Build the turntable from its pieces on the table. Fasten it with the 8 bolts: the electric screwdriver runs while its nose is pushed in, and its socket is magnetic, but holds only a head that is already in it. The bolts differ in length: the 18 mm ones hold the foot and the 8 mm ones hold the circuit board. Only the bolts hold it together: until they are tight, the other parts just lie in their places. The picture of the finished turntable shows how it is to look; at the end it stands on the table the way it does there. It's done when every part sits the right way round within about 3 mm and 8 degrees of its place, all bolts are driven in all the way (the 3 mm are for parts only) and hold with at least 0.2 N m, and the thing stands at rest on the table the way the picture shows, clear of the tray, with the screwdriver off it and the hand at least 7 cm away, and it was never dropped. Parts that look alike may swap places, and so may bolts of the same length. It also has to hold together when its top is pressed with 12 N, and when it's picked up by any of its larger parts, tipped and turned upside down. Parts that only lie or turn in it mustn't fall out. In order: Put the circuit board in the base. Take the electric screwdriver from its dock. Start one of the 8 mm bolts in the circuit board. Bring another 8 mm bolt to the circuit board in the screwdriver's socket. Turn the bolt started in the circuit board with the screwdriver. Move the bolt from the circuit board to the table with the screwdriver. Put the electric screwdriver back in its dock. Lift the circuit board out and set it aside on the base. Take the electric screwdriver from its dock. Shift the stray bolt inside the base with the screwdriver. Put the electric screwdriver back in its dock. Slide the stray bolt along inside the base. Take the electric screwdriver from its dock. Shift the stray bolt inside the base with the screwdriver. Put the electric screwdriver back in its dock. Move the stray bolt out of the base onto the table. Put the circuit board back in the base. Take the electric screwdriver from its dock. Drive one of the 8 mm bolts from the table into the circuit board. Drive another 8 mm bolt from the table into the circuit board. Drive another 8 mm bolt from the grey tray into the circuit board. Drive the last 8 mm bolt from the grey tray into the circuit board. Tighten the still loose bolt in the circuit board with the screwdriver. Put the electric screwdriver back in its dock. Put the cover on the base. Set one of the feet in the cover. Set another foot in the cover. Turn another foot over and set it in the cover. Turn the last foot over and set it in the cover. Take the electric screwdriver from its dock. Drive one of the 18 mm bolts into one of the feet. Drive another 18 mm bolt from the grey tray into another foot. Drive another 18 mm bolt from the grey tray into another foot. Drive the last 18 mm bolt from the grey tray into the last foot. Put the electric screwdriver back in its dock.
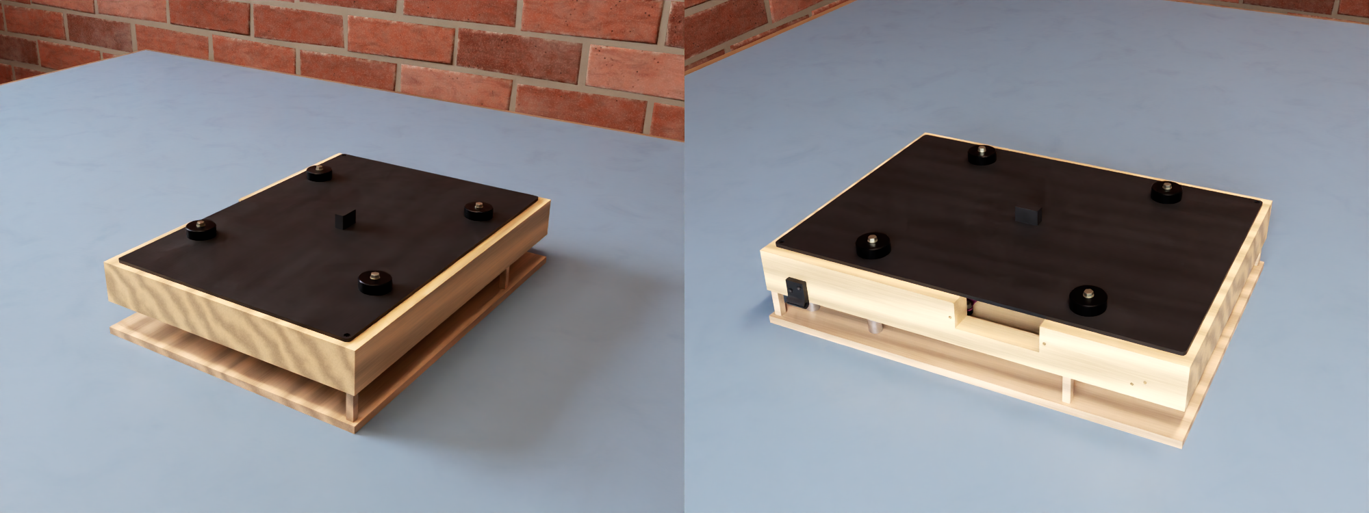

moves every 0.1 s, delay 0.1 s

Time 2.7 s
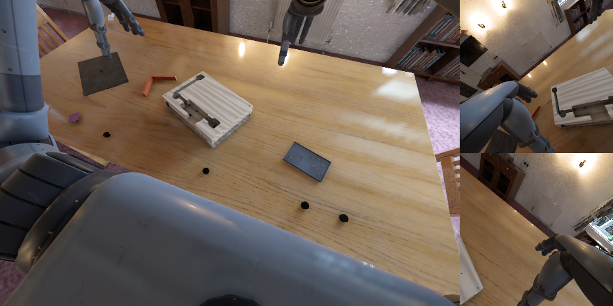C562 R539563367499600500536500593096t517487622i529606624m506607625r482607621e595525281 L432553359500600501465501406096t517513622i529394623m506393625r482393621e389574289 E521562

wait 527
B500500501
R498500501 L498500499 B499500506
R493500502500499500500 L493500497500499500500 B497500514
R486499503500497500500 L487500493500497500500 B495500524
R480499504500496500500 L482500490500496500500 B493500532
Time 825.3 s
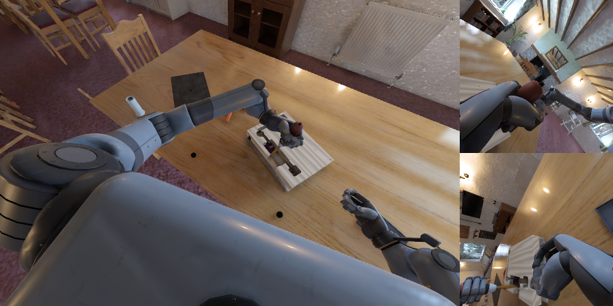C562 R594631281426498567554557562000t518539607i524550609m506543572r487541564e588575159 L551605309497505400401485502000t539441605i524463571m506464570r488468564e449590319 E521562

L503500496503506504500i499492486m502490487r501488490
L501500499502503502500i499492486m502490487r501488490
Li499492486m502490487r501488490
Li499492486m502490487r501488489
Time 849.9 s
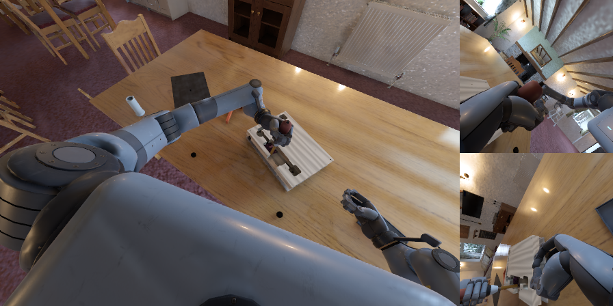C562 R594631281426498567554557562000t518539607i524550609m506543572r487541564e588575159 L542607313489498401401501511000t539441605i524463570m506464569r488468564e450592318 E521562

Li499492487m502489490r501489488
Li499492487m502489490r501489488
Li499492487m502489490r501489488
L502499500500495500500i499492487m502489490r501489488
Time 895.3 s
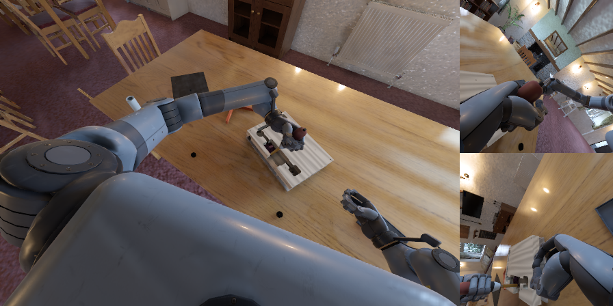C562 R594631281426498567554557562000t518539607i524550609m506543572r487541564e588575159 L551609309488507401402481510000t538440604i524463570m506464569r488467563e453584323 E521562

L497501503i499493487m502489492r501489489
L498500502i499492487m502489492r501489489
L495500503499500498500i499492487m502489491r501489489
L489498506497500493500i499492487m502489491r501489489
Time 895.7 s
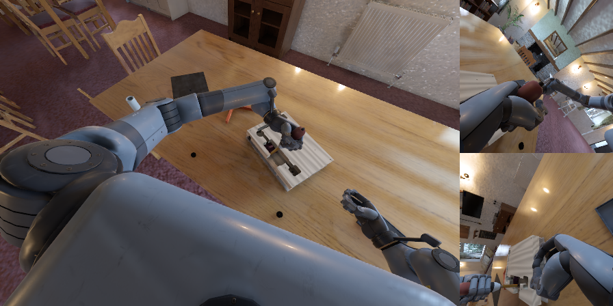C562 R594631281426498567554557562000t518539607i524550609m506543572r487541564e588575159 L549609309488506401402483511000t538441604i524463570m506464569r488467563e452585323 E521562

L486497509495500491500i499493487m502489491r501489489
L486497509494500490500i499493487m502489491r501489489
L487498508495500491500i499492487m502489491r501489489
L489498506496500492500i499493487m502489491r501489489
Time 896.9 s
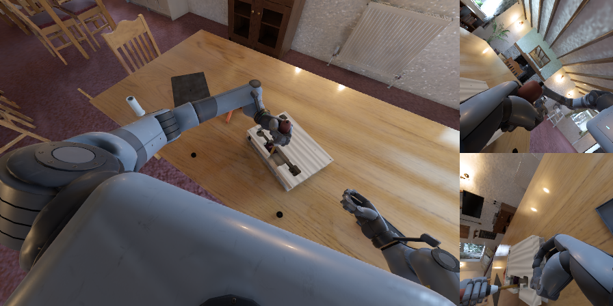C562 R594631281426498567554557562000t518539607i524550609m506543572r487541564e588575159 L541607314489497401401503511000t538441604i524463570m506464569r488467563e450591319 E521562

L500500500i499492487m502489491r501489489
Li499492487m502489491r501489489
L501500500500497500500i499493487m502489491r501489489
L504500501500489500500i499493487m502489492r501489489
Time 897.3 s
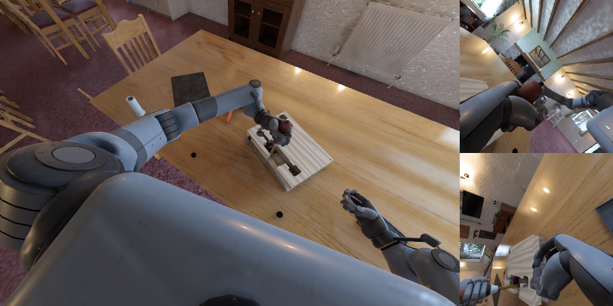C562 R594631281426498567554557562000t518539607i524550609m506543572r487541564e588575159 L542607314491497400400503509000t538441604i524463570m506464569r488468563e449591318 E521562

L506499501500483499500i499493487m502489492r501489489
L507499501500482499500i499493487m502489491r501489489
L507499501500481500500i499493487m502489491r501489489
L508499501501481500500i499493487m502489491r501489489
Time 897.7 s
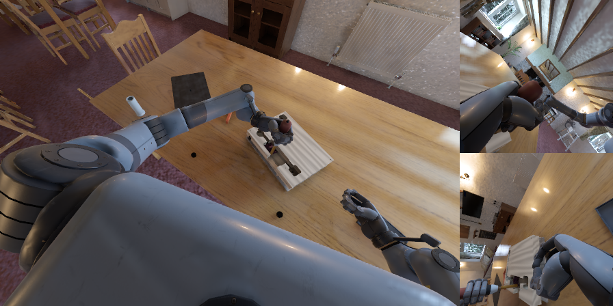C562 R594631281425498567554557562000t518539607i524550609m506543572r487541564e588575159 L546607314517496402402503483000t538441604i524463570m506464569r488467563e438595314 E521562

L508499501501481499500i499492487m502489491r501489489
L507499502501481499500i499493487m502489491r501489489
L506500502501481499500i499493487m502489492r501489490
L506500502501481499500i499493487m502489492r501489490
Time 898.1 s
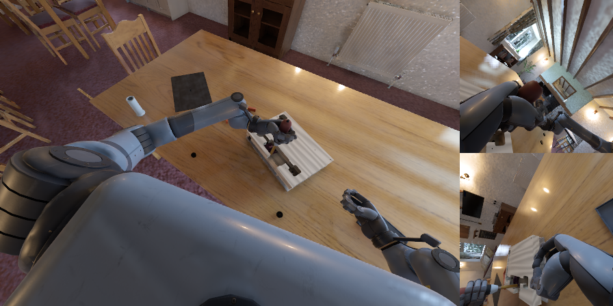C562 R594631281425498567554557562000t518539607i524550609m506543572r487541564e588575159 L550607315545496411411503455000t538441604i524463570m506464569r488468563e428598307 E521562

L505500503502482500500i499493487m502489492r501489490
L506500503501482500500i499493487m502489491r501489490
L506500503501481499500i499493487m502489491r501489489
L505500503501481500500i499493487m502489491r501489489
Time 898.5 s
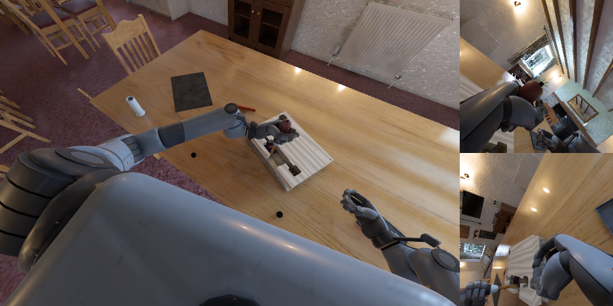C562 R594631281426498567554557562000t518539607i524550609m506543572r487541564e588575159 L553607317568496427427503432000t538441604i524463570m506464569r488467563e421599301 E521562

L505500503501482500500i499493487m502489491r501489489
L506500504501482500500i499492487m502489491r501489489
L505500504501481500500i499493487m502489491r501489489
L504499504501481500500i499493487m502489491r501489490
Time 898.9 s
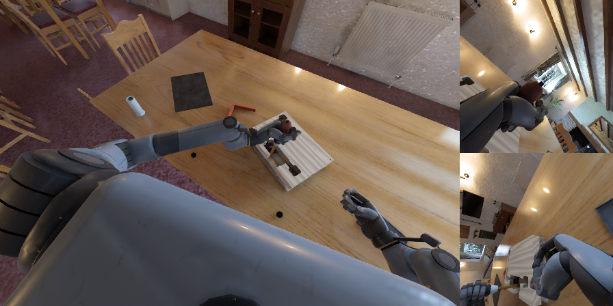C562 R594631281426498567554557562000t518539607i524550609m506543572r487541564e588575159 L555607319586497449449504414000t538441604i524463570m506464569r488467563e418599299 E521562

L504499505500481500500i499493487m502489491r501489490
L504500507500481500500i499492487m502489492r501489490e504503500
L504500506500482500500i499493487m502489492r501489489
L503500506500482500500i499493487m502489491r501489489
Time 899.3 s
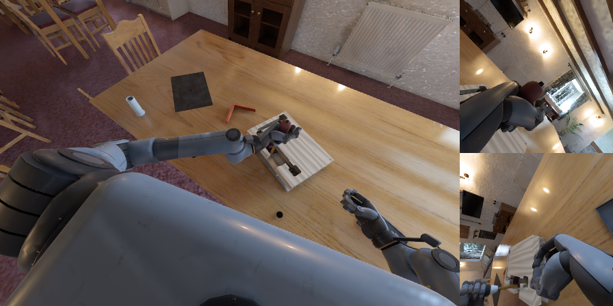C562 R594631281426498567554557562000t518539607i524550609m506543572r487541564e588575159 L557607323597496475476504403000t538441604i524463570m506464569r488467563e419600298 E521562

L502500506500481500500i499493487m502489491r501489490
L502500507500481500500i499493487m502489491r501489490
L502501507500482500500i499493487m502489492r501489489
L501501507500481500500i499493487m502489492r501489489
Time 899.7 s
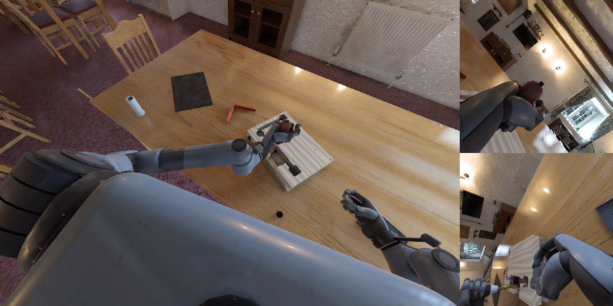C562 R594631281426498567554557562000t518539607i524550609m506543572r487541564e588575159 L558607327600496503504504400000t538441604i524463570m506464569r488467563e424607292 E521562

L501501507500481500500i499493487m502489491r501489489
L501501506500481500500i499493487m502489491r501489489
L500501506500481500500i499493487m502489491r501489489
L500501506500482499500i499492487m502489492r501489489
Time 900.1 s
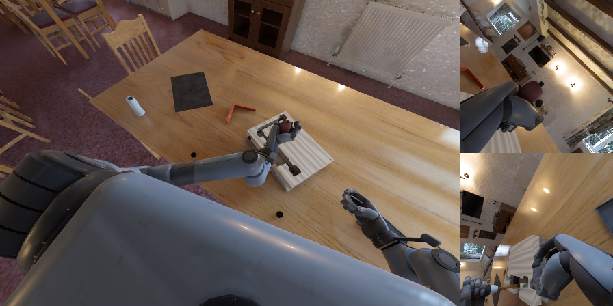C562 R594631281426498567554557562000t518539607i524550609m506543572r487541564e588575159 L558607330595497532532504405000t538441604i524463570m506464569r488467563e433614282 E521562

L501501505500485499500i499493487m502489492r501489489
L501500503i499493487m502489492r501489489
Li499493487m502489491r501489490
Li499493487m502489491r501489490
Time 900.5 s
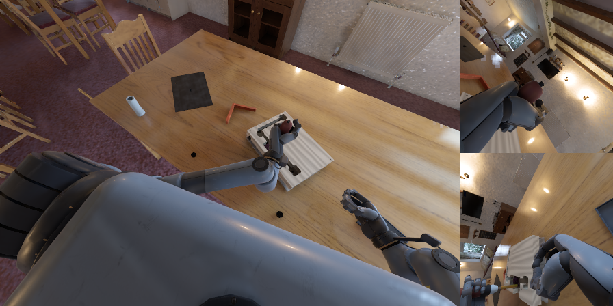C562 R594631281426498567554557562000t518539607i524550609m506543572r487541564e588575159 L558607332590497544544505410000t538441604i524463570m506464569r488467563e439617278 E521562

L500500500500499499500i499493487m502489491r501489489
Li499493487m502489491r501489489
L501500500500500499500i499493487m502489491r501489489
Li499492487m502489492r501489489
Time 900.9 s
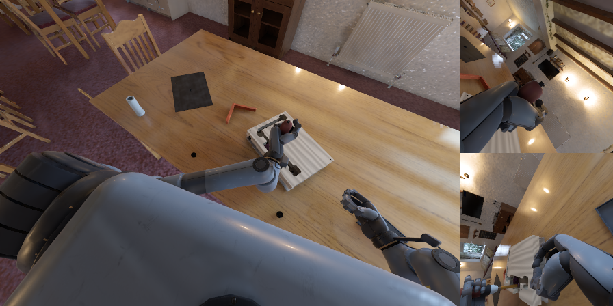C562 R594631281426498567554557562000t518539607i524550609m506543572r487541564e588575159 L558607332589497545545505411000t538441604i524463570m506464569r488467563e439617278 E521562

Li499492487m502489492r502489490
Li499493487m502489492r502489489
Li499493487m502489491r502489489
L500499500i499493487m502489491r502489489
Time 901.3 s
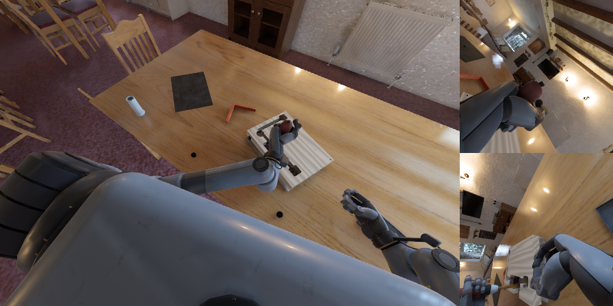C562 R594631281426498567554557562000t518539607i524550609m506543572r487541564e588575159 L558607332590497544545505411000t538441604i524463570m506464569r488467563e439617278 E521562

L499497500i499493487m502489491r502489489
L500495500i499492487m502489492r502489489
L500493499500502499500i499492487m502489492r502489489
L500491497500505500500i499493487m502489492r502489490
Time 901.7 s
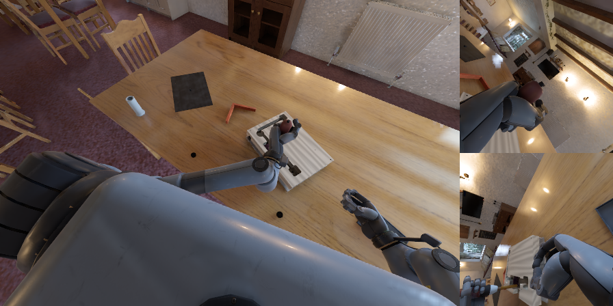C562 R594631281426498567554557562000t518539607i524550609m506543572r487541564e588575159 L557605332590496543543504410000t538441604i524463570m506464569r488467563e438617278 E521562

L500494496499509500500i499493487m502489491r502489489
L500496495499514500500i499493487m502489491r502489489
L500497494500517501500i499493487m502489491r502489489
L500497494500518501500i499493487m502489492r502489489
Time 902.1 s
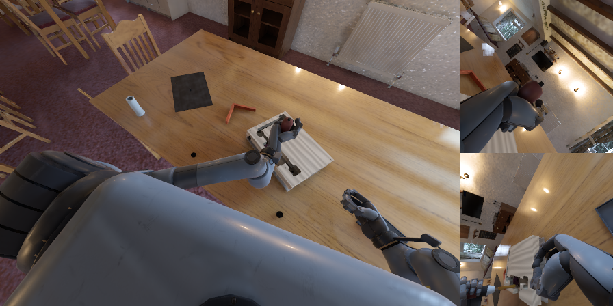C562 R594631281426498567554557562000t518539607i524550609m506543572r487541564e588575159 L558604329597496525526504403000t538441604i524463570m506464569r488467563e431613284 E521562

L500498493500519501500i499493487m502489492r502489489
L499499493500519501500i499493487m502489492r502489489
L499499493500519500500i499493487m502489491r502489489
L498499493500519500500i499493487m502489491r502489489
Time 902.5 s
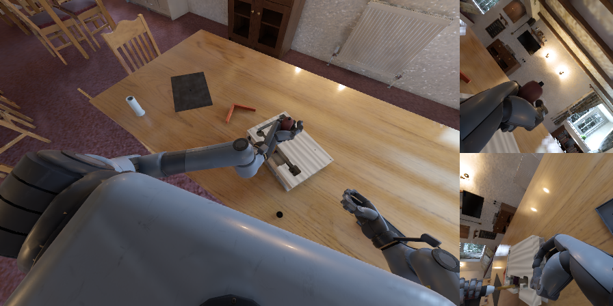C562 R594631281426498567554557562000t518539607i524550609m506543572r487541564e588575159 L558603325600495497498503400000t538441604i524463570m506464569r488467563e423606293 E521562

L498499493500519501500i499493487m502489491r502489489
L497499493501519501500i499493487m502489491r502489490
L496500494501518501500i499493487m502489492r502489490
L496500494500518501500i499493487m502489492r502489489
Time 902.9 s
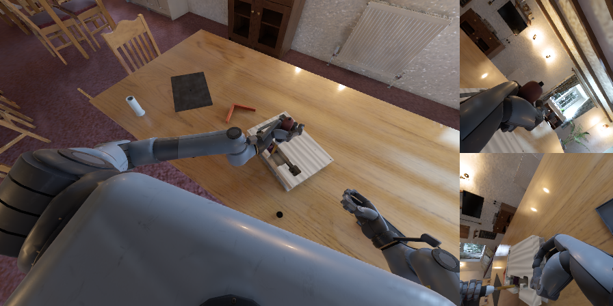C562 R594631281426498567554557562000t518539607i524550609m506543572r487541564e588575159 L557603321595496470470504405000t538441604i524463570m506464569r488467563e418598300 E521562

L496499494500519501500i499493487m502489492r502489489
L496499495501519501500i499493487m502489491r502489489
L495499496501518501500i499493487m502489491r502489489
L494500497501518501500i499493487m502489491r502489489
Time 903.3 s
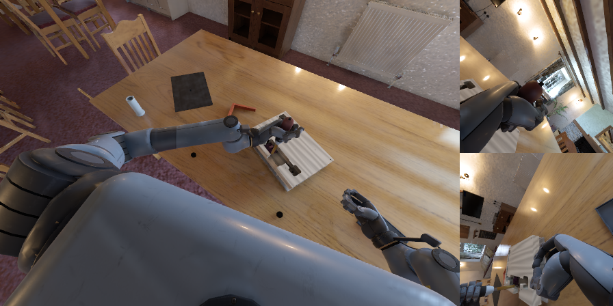C562 R594631281426498567554557562000t518539607i524550609m506543572r487541564e588575159 L555603318583496444444504417000t538441604i524463570m506464569r488467563e417595303 E521562

L494501496500519500500i499493487m502489491r502489489
L494500496500519500500i499493487m502489492r502489489
L494499497501518501500i499493487m502489492r502489489e510495512
L494500497501518501500i499493487m502489492r502489489
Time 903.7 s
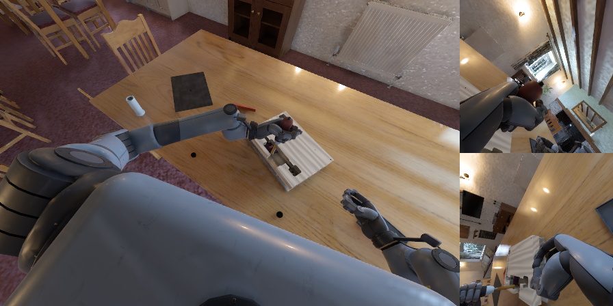C562 R594631281426498567554557562000t518539607i524550609m506543572r487541564e588575159 L552603316564496423423503436000t538441604i524463570m506464569r488467563e421595306 E521562

L494500497501518500500i499493487m502489491r502489489
L494499498501519500500i499493487m502489491r502489489
L494499498501519500500i499493487m502489491r502489489e519494515
L495500497501518501500i499493487m502489492r502489489
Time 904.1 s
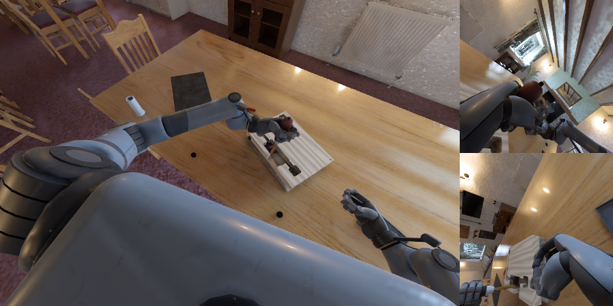C562 R594631281426498567554557562000t518539607i524550609m506543572r487541564e588575159 L549603314540496408409504460000t538441604i524463570m506464569r488467563e428594311 E521562

L497500497501518503500i499493487m502489492r502489489
L500500496501517505500i499493487m502489492r502489489
L504500494503516507500i499493487m502489491r502489489
L507501493504516508500i499493487m502489491r502489489
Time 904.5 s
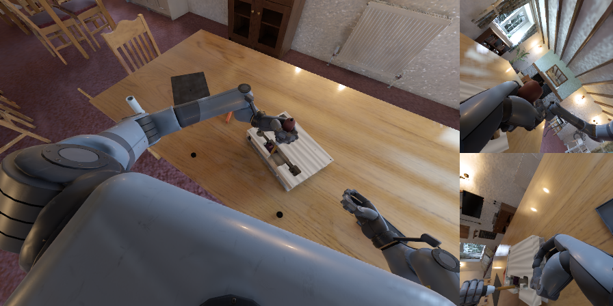C562 R594631281426498567554557562000t518539607i524550609m506543572r487541564e588575159 L548604312515499401401497485000t538441604i524463570m506464569r488467563e438590317 E521562

L508501493504515509500i499493487m502489491r502489489
L508502494505515510500i499493487m502489492r502489489
L506501494505513508500i499493487m502489492r502489489
L504500495504509505500i499493487m502489492r502489489
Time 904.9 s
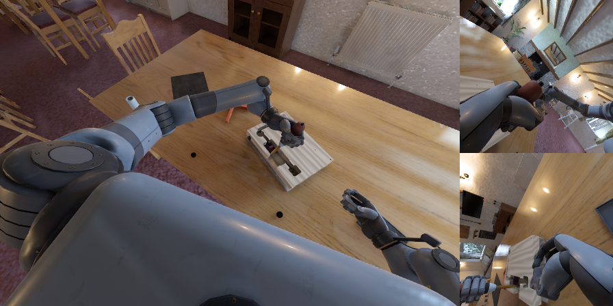C562 R594631281426498567554557562000t518539607i524550609m506543572r487541564e588575159 L550605309493504400401484506000t538441604i524463570m506464569r488467563e449585322 E521562

L503499497503505503500i499493487m502489491r502489489
Li499493487m502489491r502489489
Li499493487m502489491r502489489
Li499493487m502489492r502489489
